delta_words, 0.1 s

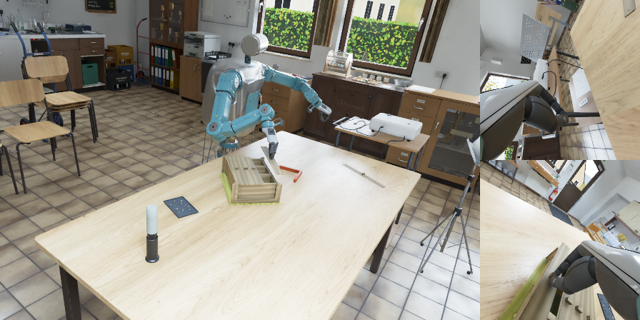R 219 674 1602, 2 100 -7, 19 -7 -98, 0, tips 16 37 124, 16 55 126, 6 45 63. L 619 660 2261, 13 86 49, -99 6 16, 0, tips 15 -43 123, 17 -50 124, 7 -45 63. Base. Camera 841, 4 40 91, 100 -10 0

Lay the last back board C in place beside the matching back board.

R left 27 down 2 near 14 tipaway 0t501510497i502489496m500500500 L right 0 open 1t501495498i501506497m500500500 B500500500
